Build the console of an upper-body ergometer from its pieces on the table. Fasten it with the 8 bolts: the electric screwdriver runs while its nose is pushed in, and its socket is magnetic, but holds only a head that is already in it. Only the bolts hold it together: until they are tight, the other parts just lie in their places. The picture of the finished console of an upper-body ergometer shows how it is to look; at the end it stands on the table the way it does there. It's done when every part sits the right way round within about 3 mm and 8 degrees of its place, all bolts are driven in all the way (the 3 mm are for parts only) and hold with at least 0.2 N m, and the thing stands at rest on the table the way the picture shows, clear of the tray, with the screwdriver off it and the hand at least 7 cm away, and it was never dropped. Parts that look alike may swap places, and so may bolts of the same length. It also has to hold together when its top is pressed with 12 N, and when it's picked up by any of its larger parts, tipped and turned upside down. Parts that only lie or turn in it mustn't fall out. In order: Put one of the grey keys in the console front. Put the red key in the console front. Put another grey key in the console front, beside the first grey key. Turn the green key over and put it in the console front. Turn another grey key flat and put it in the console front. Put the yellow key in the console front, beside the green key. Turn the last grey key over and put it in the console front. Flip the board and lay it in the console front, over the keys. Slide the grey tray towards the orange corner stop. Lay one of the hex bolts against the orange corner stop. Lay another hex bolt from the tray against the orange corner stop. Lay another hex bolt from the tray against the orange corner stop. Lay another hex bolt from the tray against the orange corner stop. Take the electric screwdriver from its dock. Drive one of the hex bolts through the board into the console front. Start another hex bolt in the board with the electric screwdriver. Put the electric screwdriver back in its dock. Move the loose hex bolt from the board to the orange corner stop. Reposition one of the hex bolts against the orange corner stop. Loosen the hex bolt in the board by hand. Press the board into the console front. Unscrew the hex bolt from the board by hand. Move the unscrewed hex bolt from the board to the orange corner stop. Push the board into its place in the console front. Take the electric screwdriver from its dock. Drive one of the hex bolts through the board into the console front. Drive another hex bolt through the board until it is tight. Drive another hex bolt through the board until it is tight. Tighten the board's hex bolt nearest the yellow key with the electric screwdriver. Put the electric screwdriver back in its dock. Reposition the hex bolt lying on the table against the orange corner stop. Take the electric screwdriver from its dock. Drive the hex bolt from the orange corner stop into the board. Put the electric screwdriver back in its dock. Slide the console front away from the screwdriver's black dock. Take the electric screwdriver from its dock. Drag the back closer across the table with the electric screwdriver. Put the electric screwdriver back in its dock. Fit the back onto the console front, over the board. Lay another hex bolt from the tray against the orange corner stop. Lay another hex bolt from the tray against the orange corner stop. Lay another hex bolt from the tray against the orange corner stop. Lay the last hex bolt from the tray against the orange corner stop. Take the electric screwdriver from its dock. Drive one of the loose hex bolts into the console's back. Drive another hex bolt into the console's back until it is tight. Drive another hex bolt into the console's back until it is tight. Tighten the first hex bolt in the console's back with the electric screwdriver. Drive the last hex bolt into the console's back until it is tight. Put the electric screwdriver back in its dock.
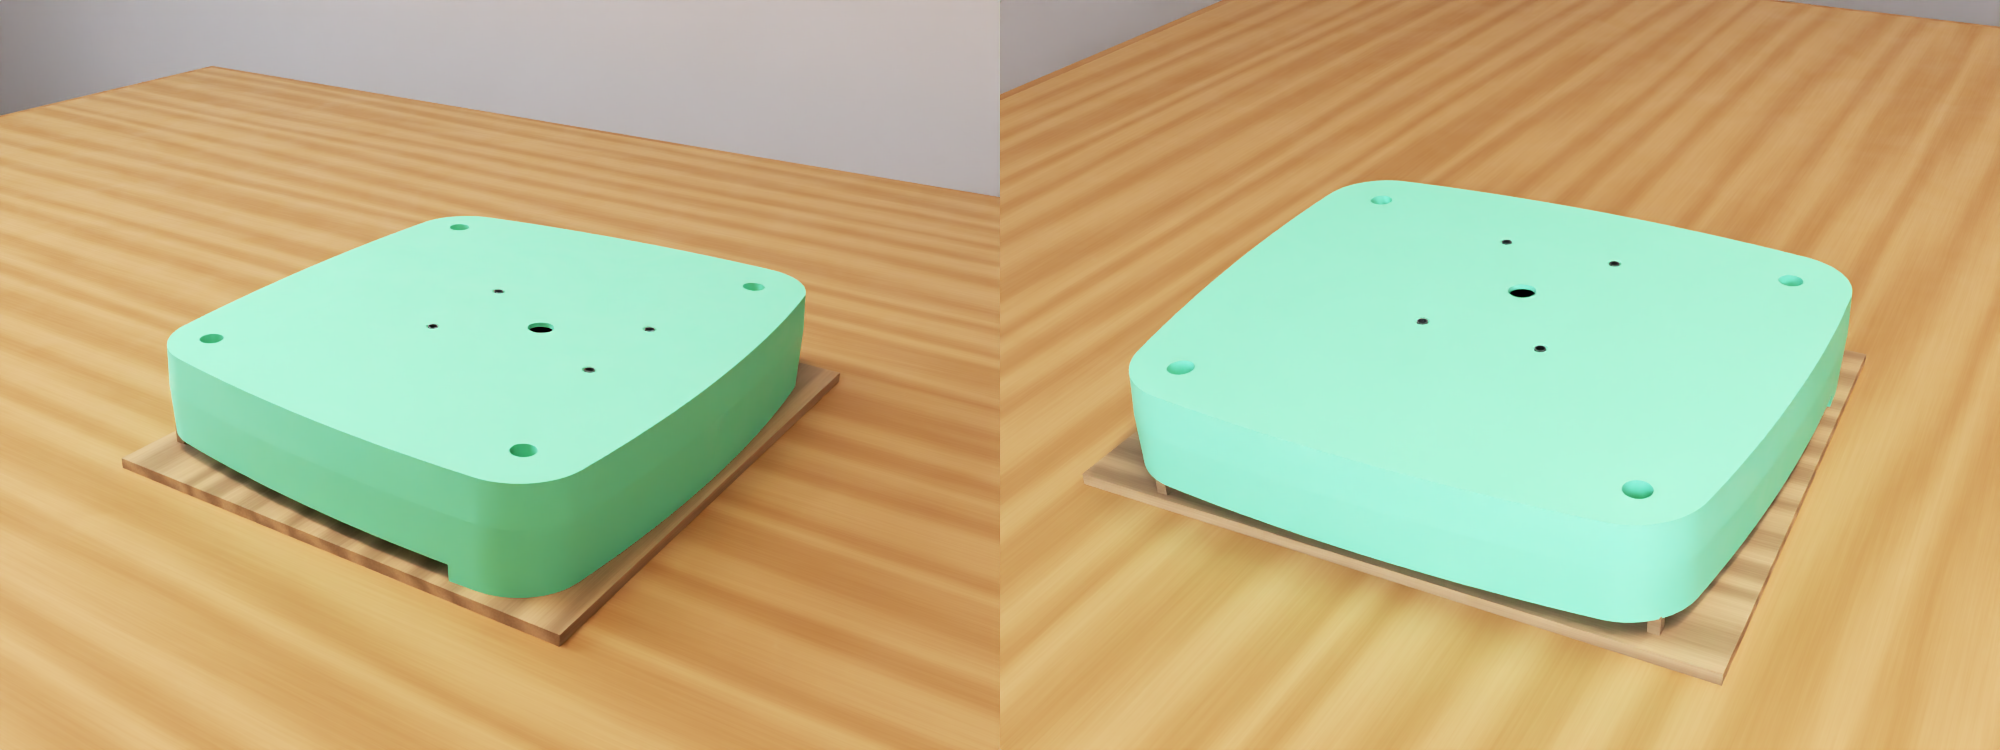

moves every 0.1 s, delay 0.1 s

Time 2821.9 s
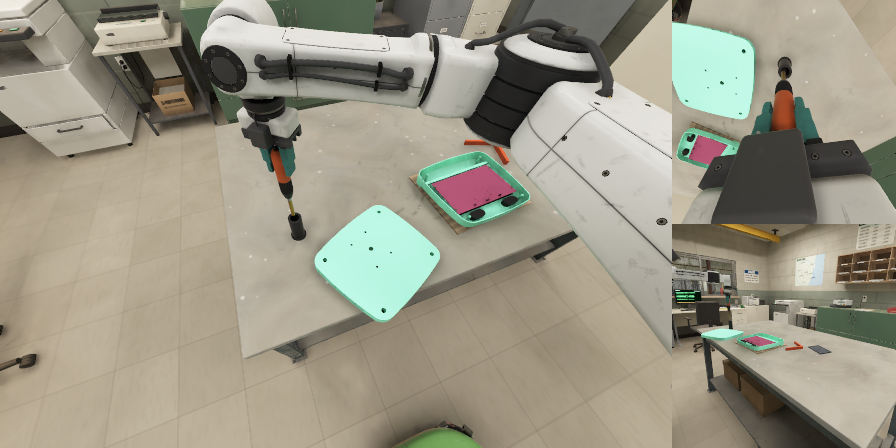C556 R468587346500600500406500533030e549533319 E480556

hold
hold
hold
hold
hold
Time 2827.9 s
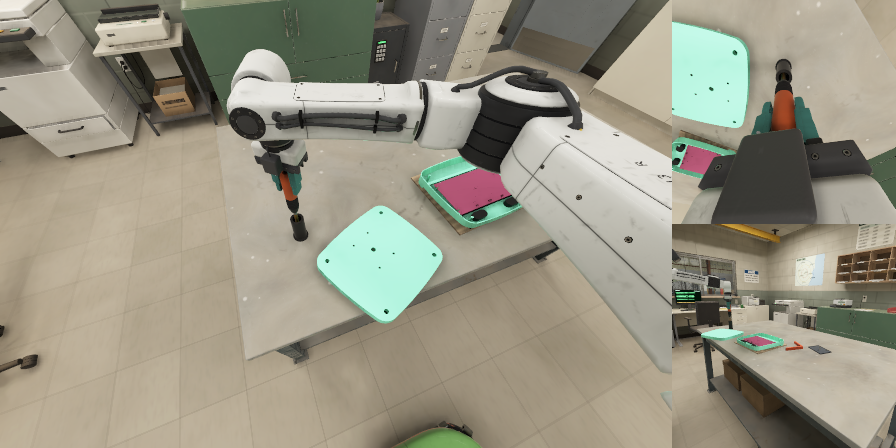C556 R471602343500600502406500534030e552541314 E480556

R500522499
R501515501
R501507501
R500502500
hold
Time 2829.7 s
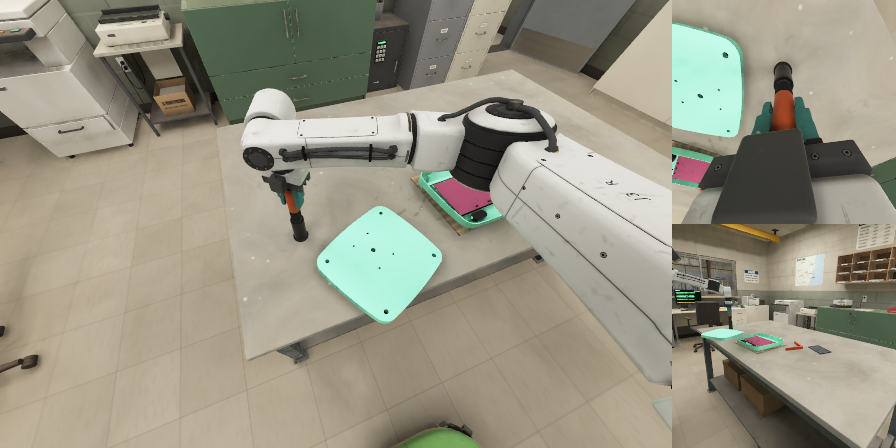C556 R469617344500600503406499534030e550551313 E480556

hold
R500500498499500500515
R500500498499500500514
hold
hold
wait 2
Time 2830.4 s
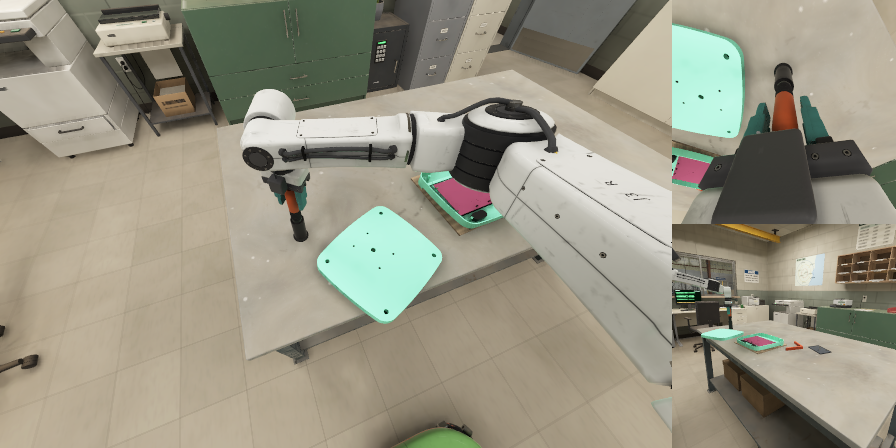C556 R469617344500600502406499534045e549551313 E480556

hold
hold
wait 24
R500492500
R500480500
R500467500
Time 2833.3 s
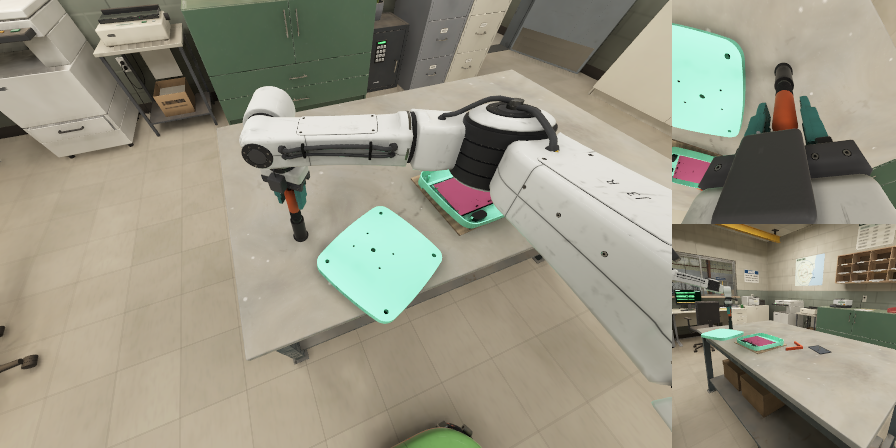C556 R469614344500600502406499534044e550549313 E480556

R500457500500500500465
R499456499502501501500e504476504
R496462496505503504500
R494474492509505507500
R492484488512506510500
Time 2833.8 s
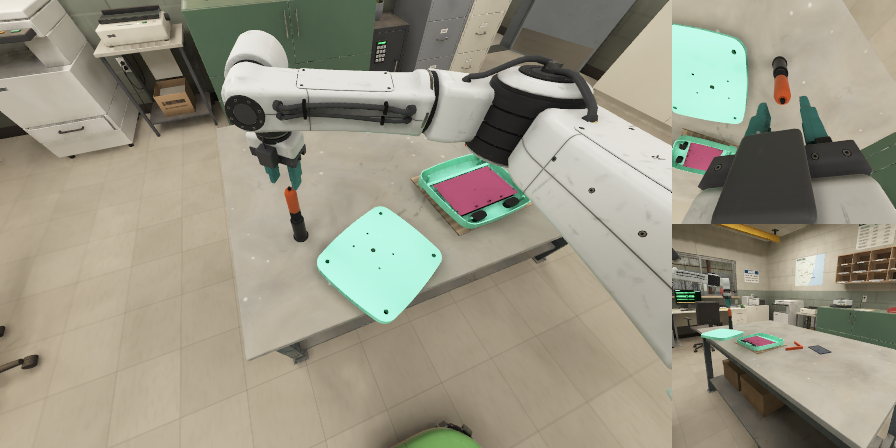C556 R468595342495599509407492537035e554541315 E480556

R491490486514507512500
R490492485514507513500
R490493485514507513500
R491495485514507513500
R491495484514507514500e510516496
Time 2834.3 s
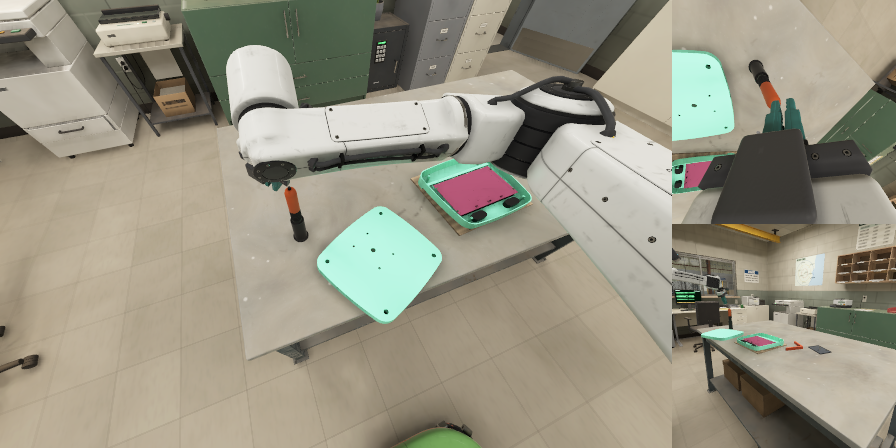C556 R463591335476590536418462542009e562547313 E480556

R491496484513506514500
R490496484513506515500
R489496485513506515500
R488496486513506515500
R487496488513505515500
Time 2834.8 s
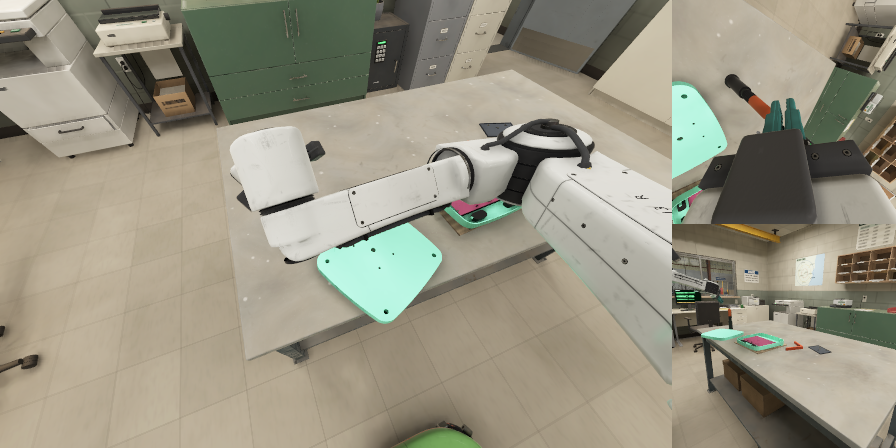C556 R458588327460571558437433538009e563558310 E480556

R486496488513505516500
R486496489513504516500
R486496488513504516500
R487495486513504516500
R490495484512503517500
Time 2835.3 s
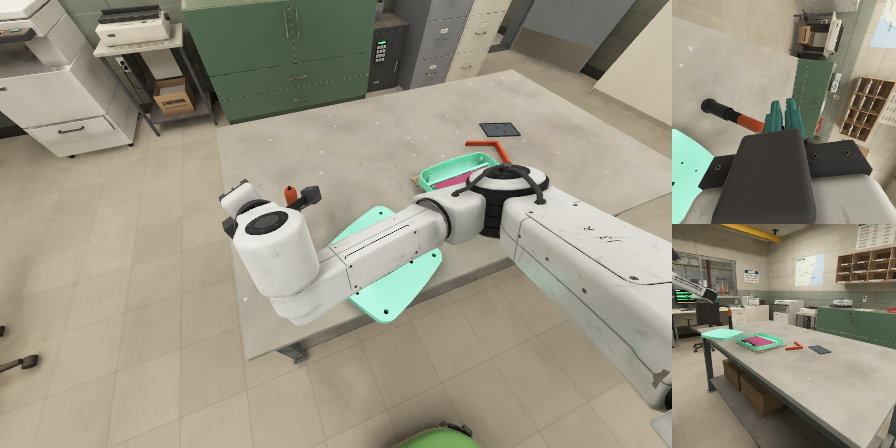C556 R451586320449542575462411525009e559572305 E480556

R494495482512503517500e494522488
R497496480512503517500
R498496478512502517500
R500495479511501516500
R501495482510501514500
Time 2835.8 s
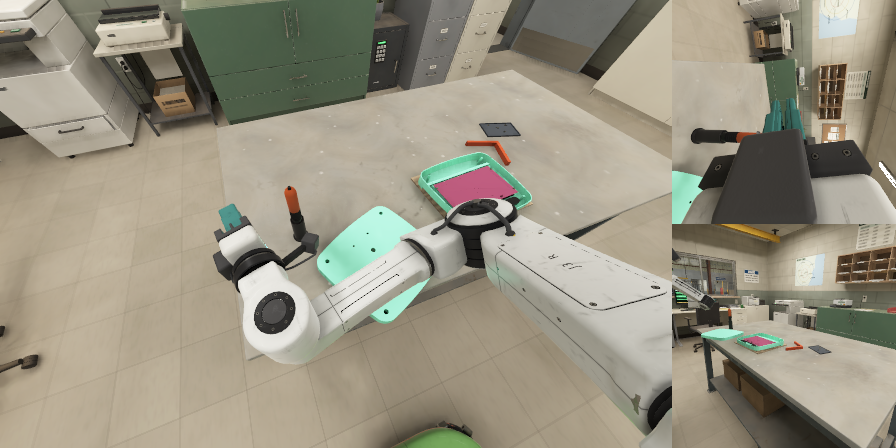C556 R449584311445513582489401508009e556582299 E480556

R500497488507501509500
R500499494
R500499499
hold
hold
hold
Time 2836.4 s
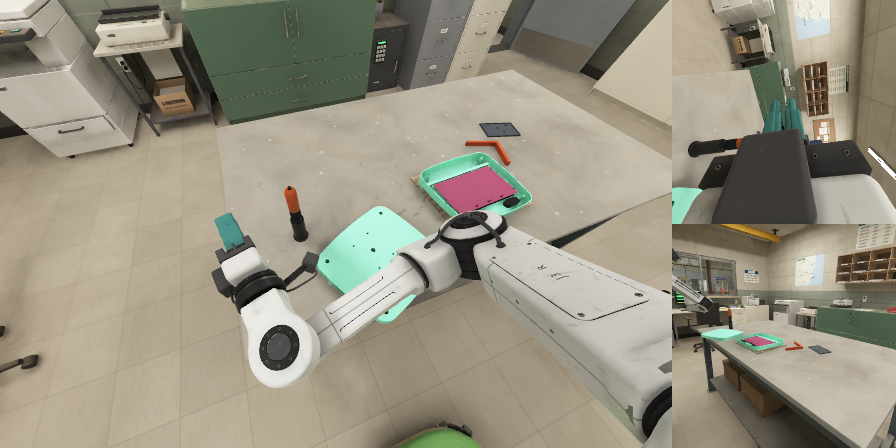C556 R449583307445500583500400500009e555586296 E480556

B498498500
B494493500
B489487500
B484482500
B480477500
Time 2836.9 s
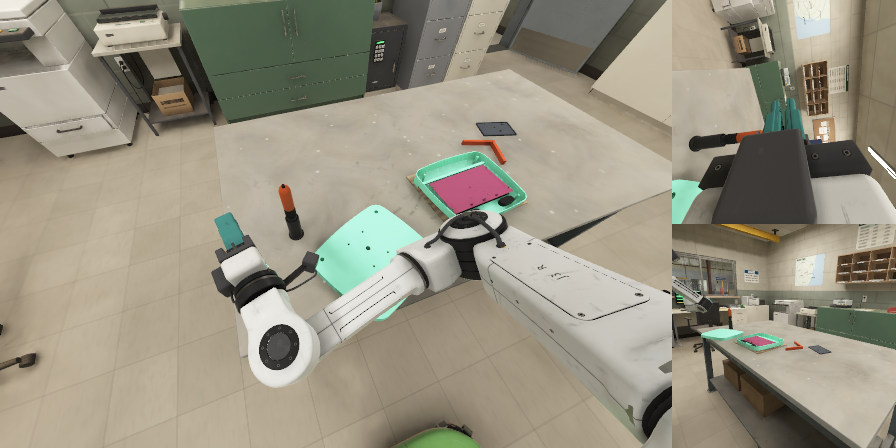C557 R452584304445500583499400500009e558587294 E480556

B477472500
B473468500
B469465500
B467462500
B465459500
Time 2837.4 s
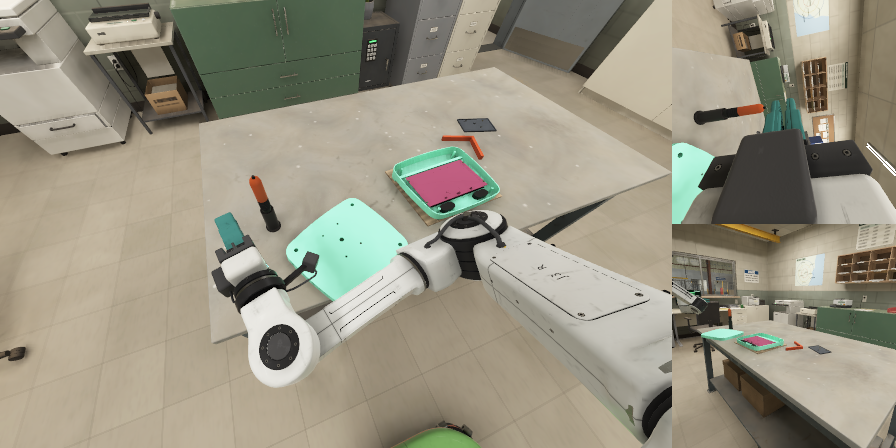C556 R456581306444500583499400500009e559584298 E480556

B464457500
B463457500
B463457499
B464458499
B465459500
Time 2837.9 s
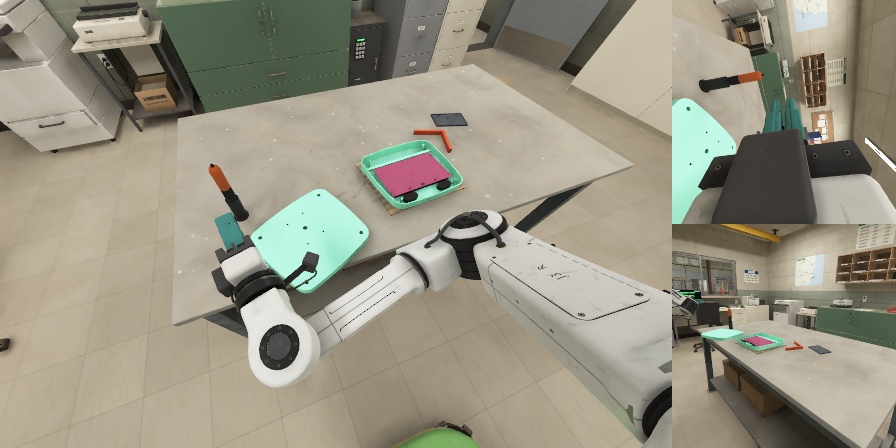C556 R455582305445500583499400500009e557585296 E480556

B467462500
B470465500
B473468500
B476472500
B480477500
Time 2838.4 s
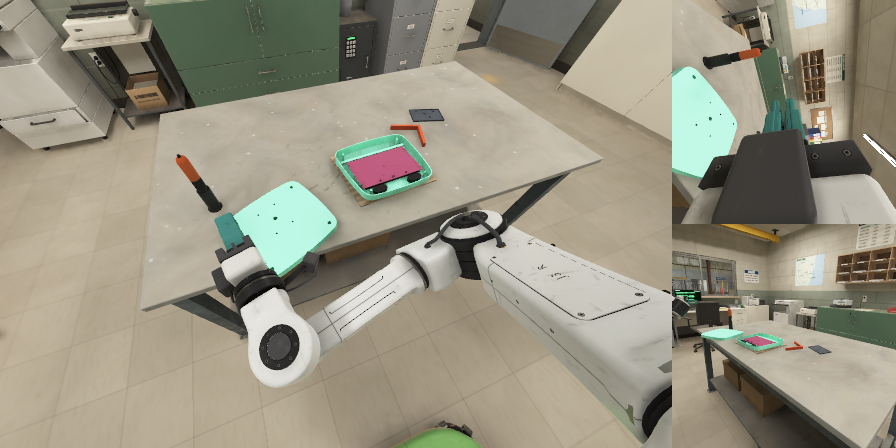C556 R455580305445500583499400500009e560583295 E480556

B485483500
B490488500
B494493500
hold
hold
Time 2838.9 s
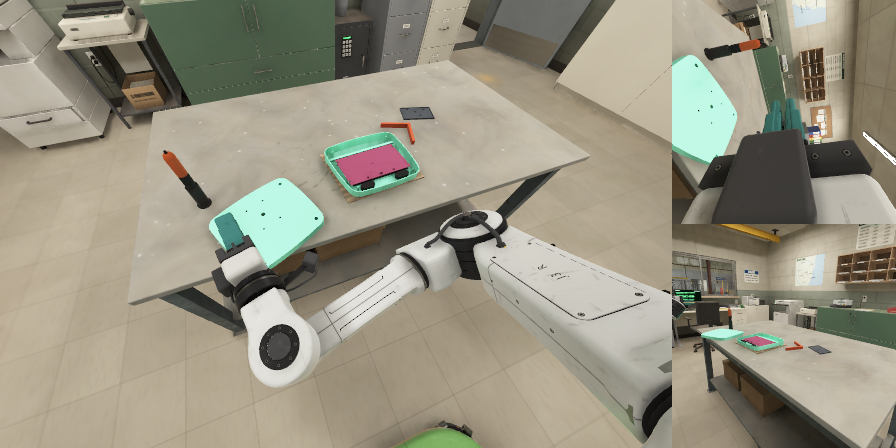C556 R451582310443500582499400500009e557585302 E480556

hold
hold
hold
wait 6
R500505499
R499515498
